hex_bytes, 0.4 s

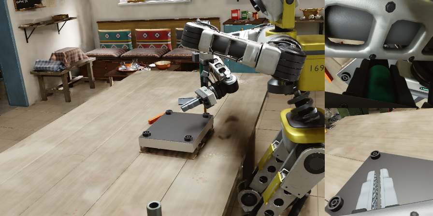R 52 496 1334, -91 35 -21, -22 3 98, 7. L 147 414 1453, 0 100 0, 24 1 -97, 31. Base. Camera 647, -3 34 94, 100 7 0

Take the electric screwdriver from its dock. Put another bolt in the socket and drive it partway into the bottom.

800800800800800800EC17DD7CF801800800800FFF800800800
